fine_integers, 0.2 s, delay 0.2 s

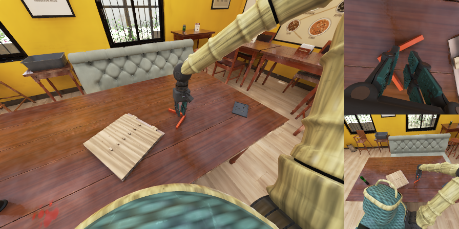R 619 -165 92, -5 1 -100, -10 99 1, 20. Base. Camera 131 -17 549, 71 -14 -69, -20 -98 0
61877,-16464,9193,1577,-30904,-140,2044,0,0,0

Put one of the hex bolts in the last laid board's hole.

62385,-25631,9040,-2321,-30762,-136,2045,23,1,0
